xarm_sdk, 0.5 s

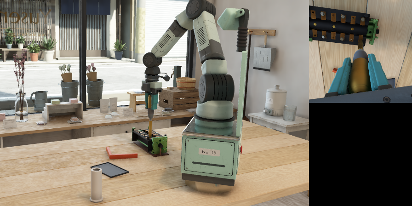R 329 -287 234, 0 0 -100, -86 51 0, 30. Camera -153 1513 623, 25 -95 -20, -97 -26 3
arm.set_servo_cartesian([328.6, -286.9, 233.9, 179.9, -0.1, -120.6])
arm.set_gripper_position(270)

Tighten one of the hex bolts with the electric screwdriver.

arm.set_servo_cartesian([331.1, -287.5, 233.3, 179.9, -0.1, -120.6])
arm.set_gripper_position(180)
